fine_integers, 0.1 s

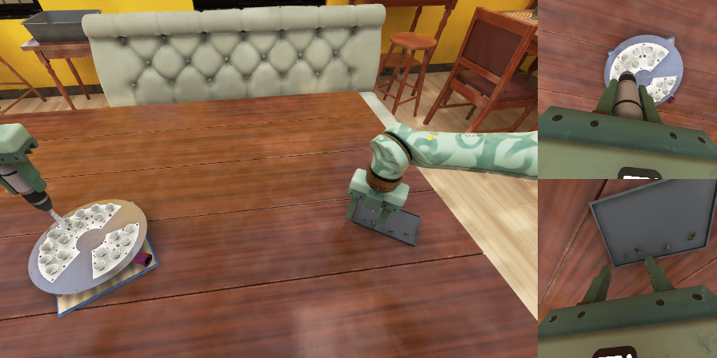R 513 -291 788, -4 4 -100, -61 -80 0, 56. L 573 395 941, 0 0 -100, 1 -100 0, 32. Base. Head -8 46. Camera 176 -11 1304, 69 -10 -72, -14 -99 0
51280,-29091,78759,-29557,9957,785,5620,57279,39461,94144,-31412,-84,-51,3236,0,0,0,-1398,7961

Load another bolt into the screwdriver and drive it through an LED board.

51264,-29101,78771,-29555,9957,780,5620,57346,39527,93989,-31413,-99,-69,2240,0,-1,0,-1390,7960
